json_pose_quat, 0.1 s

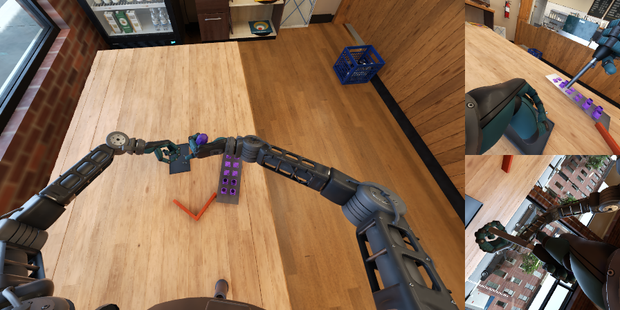R 488 194 233, 56 83 6, -83 55 12, 0, tips 66 95 79, 21 30 72, 5 27 65, -12 29 63. L 456 281 60, -42 -66 -62, -88 46 11, 0, tips 18 -39 106, 20 -51 107, 7 -45 63, -10 -43 56. Base. Head 7 66. Camera 219 7 703, 41 5 -91, 12 -99 0
{"right": {"position": [0.488, 0.194, 0.233], "rotation": [0.621, -0.285, 0.625, 0.378], "gripper": 0.000, "thumb": [0.066, 0.095, 0.079], "index": [0.021, 0.030, 0.072], "middle": [0.005, 0.027, 0.065], "ring": [-0.012, 0.029, 0.063]}, "left": {"position": [0.456, 0.281, 0.060], "rotation": [0.395, 0.486, -0.758, 0.183], "gripper": 0.000, "thumb": [0.018, -0.039, 0.106], "index": [0.020, -0.051, 0.107], "middle": [0.007, -0.045, 0.063], "ring": [-0.010, -0.043, 0.056]}, "base": [0.000, 0.000, 0.000], "head": [0.122, 1.144]}

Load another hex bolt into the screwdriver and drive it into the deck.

{"right": {"position": [0.476, 0.235, 0.229], "rotation": [0.637, -0.262, 0.604, 0.400], "thumb": [0.064, 0.096, 0.079], "index": [0.021, 0.030, 0.067], "middle": [0.005, 0.030, 0.060], "ring": [-0.012, 0.032, 0.059]}, "left": {"position": [0.457, 0.283, 0.065], "rotation": [0.489, 0.455, -0.717, 0.201], "thumb": [0.019, -0.043, 0.103], "index": [0.020, -0.047, 0.105], "ring": [-0.010, -0.042, 0.056]}}
